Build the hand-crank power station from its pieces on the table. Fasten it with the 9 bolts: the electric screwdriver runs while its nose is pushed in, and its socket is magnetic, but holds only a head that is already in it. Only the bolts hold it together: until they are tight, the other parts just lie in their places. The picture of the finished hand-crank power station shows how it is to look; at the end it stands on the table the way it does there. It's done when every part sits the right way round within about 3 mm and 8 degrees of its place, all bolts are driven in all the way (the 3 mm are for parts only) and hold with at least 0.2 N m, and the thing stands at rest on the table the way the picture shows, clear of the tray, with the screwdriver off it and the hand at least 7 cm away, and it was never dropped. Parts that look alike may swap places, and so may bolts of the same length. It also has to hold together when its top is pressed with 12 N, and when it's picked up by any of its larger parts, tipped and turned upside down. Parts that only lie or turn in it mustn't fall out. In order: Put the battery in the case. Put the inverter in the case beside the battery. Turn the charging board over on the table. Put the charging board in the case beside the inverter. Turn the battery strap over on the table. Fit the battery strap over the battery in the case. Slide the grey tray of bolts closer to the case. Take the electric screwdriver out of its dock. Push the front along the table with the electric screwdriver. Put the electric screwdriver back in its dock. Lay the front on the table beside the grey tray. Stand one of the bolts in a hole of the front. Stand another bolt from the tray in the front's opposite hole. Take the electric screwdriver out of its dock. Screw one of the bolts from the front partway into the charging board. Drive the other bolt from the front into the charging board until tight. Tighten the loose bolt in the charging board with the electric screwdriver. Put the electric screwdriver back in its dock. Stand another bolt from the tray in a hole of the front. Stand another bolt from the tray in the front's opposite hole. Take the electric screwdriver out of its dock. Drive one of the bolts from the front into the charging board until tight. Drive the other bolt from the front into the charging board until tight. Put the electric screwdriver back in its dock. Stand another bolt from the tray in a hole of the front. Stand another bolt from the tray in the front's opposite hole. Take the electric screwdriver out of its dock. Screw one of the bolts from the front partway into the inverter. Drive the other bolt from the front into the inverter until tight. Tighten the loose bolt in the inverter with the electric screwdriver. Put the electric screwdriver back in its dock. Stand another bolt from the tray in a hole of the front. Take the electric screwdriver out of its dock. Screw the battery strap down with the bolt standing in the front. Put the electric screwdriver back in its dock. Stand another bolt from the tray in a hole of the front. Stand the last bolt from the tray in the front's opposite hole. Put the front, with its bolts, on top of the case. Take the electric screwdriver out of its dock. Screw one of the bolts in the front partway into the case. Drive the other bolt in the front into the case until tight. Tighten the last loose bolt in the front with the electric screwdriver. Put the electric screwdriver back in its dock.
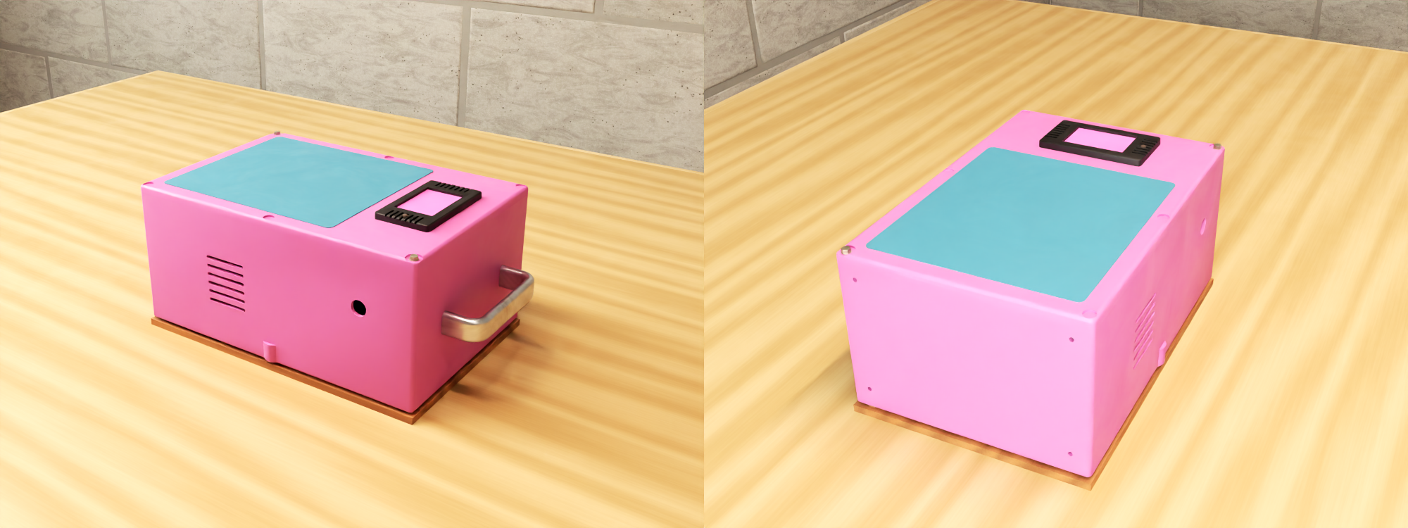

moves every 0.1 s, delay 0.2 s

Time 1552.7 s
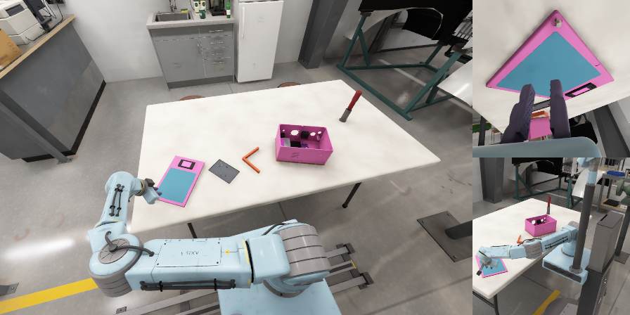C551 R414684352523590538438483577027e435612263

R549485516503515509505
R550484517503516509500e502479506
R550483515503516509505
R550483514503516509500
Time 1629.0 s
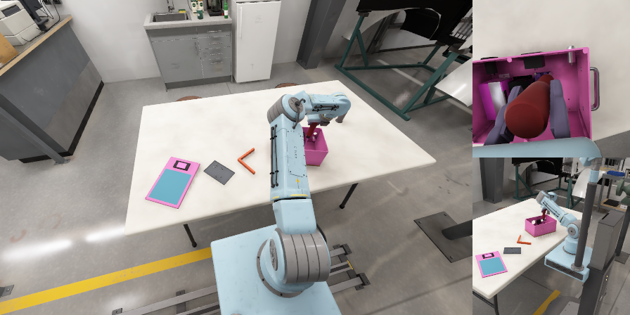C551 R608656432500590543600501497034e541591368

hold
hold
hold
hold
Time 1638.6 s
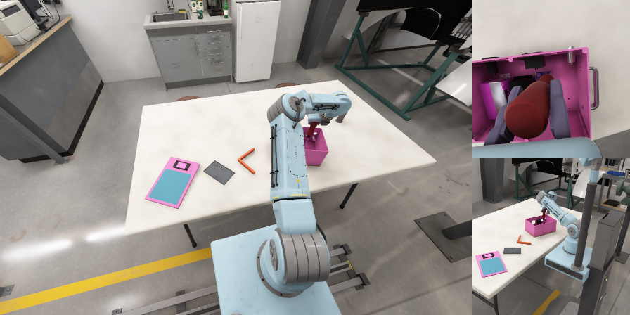C551 R608655431500590543600501497034e541590368

hold
hold
hold
hold
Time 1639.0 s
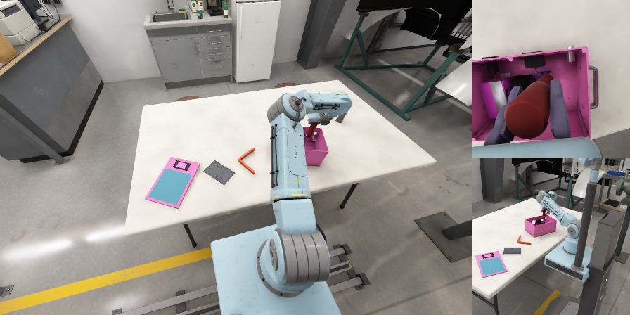C551 R608655431500590543600501497034e541589368

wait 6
R500498500
R500497500
hold
R500497500
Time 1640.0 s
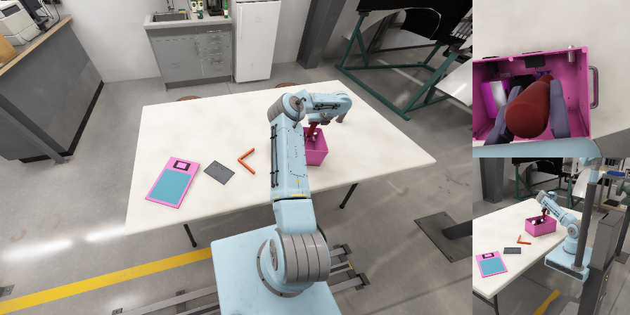C551 R608655431500590543600501497034e541589368

hold
R499498500
hold
hold
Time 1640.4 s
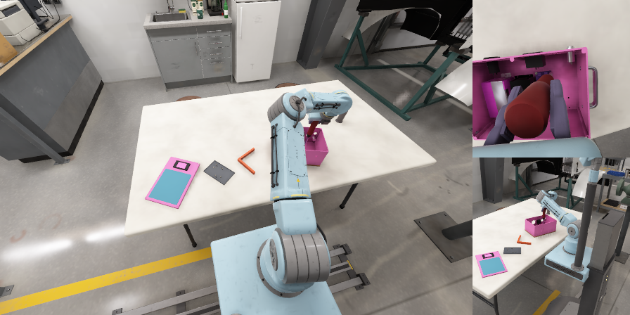C551 R608654432500590543600502497034e541589368

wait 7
R500498499
R500496499
R500495500
R500496500
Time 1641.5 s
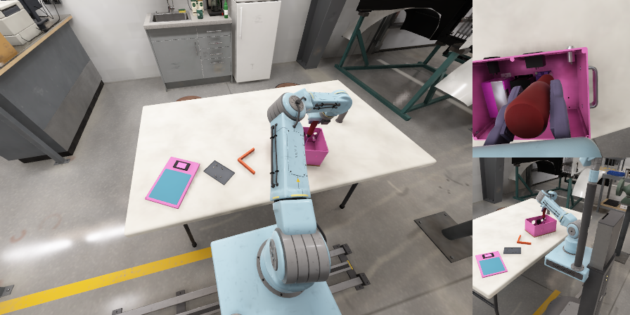C551 R608654431500590543600501497034e541589367

R500497500
R500497499
hold
hold
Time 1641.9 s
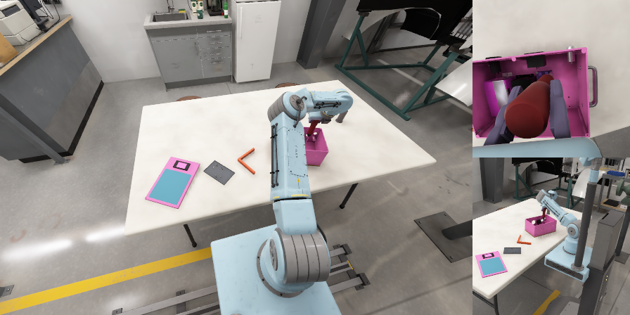C551 R608652432500590543600502497034e541588367

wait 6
R500498500
R500496500
R500493500
R500490499
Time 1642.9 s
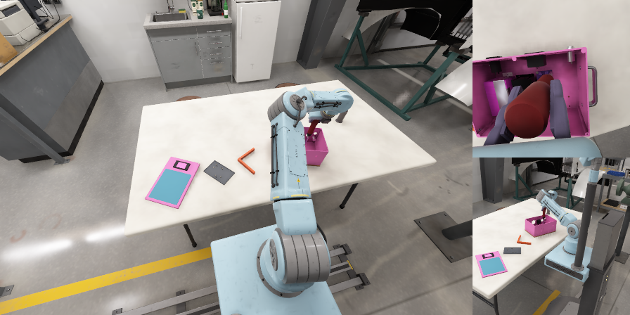C551 R608652432500590543600502497034e541588367

R500490499
R500490500
R500491500
R500493499
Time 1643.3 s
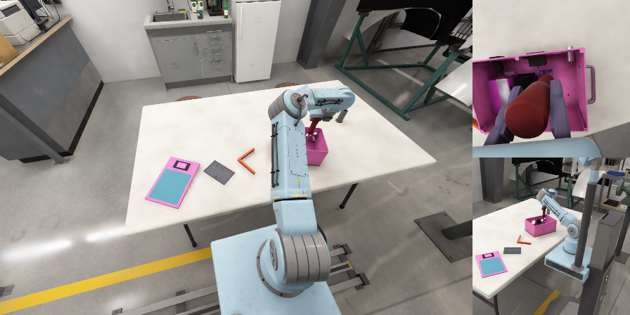C551 R608647432500590543600502497034e541585366

R500496499
hold
hold
hold
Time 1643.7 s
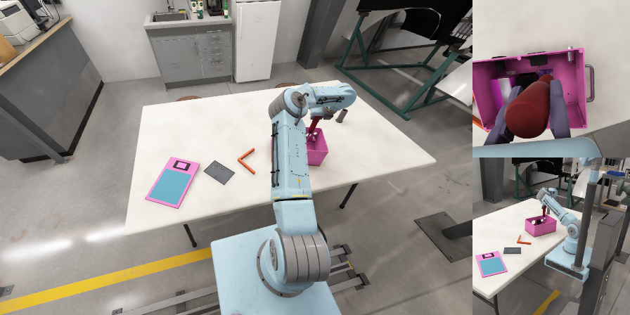C551 R608646431500590543600502497034e541584366

hold
hold
hold
hold
hold
R500499500
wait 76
R499501501
R497504502
R497507502
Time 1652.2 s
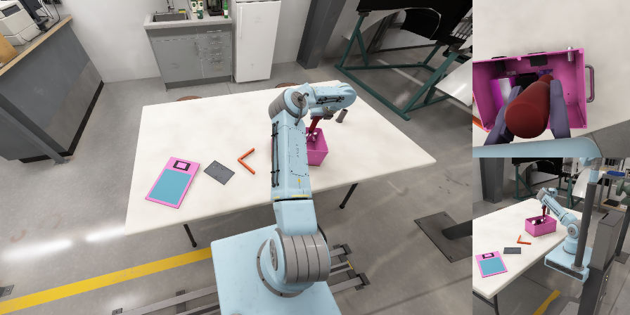C551 R608647432500590543600502497034e541585366

R498508501
R499508500500500500500
R499508500e498508503
R500505500
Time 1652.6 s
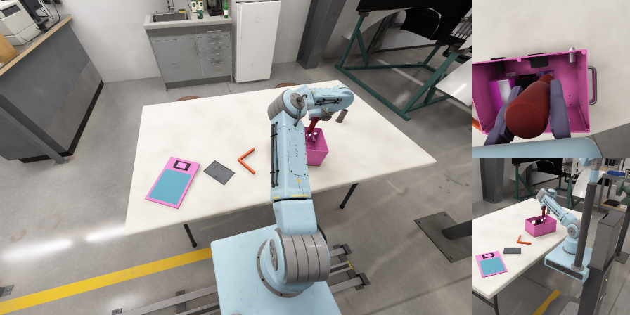C551 R607650432500590543600502497034e540587367

R500502500
hold
hold
hold
